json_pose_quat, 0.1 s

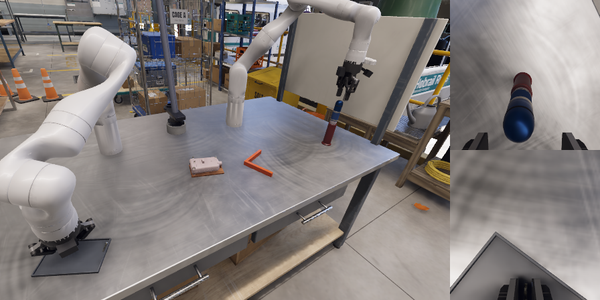R 545 -499 30, -41 -8 -91, -18 98 0, 12. L 472 635 264, 0 0 -100, 87 -50 0, 63. Camera 1053 -381 554, -71 47 -52, 52 85 6
{"right": {"position": [0.545, -0.499, 0.030], "rotation": [0.212, 0.087, -0.973, 0.020], "gripper": 0.012}, "left": {"position": [0.472, 0.635, 0.264], "rotation": [0.001, -0.866, -0.500, 0.001], "gripper": 0.063}}

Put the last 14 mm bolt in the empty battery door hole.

{"right": {"position": [0.545, -0.499, 0.028], "gripper": 0.006}}
